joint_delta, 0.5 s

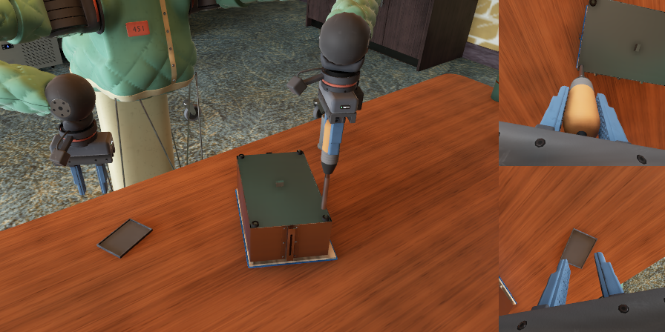R joints 113 67 -116 119 -85 81 78, 658 -378 210, -1 1 -100, -47 -88 -1, 34. L joints 104 21 -99 73 104 -89 -69, 931 28 319, 0 -1 -100, -87 50 0, 35. Torso joints 626. Camera 1476 -539 791, -68 46 -57, 56 83 0

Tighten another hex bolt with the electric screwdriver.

L496502500499497502497490
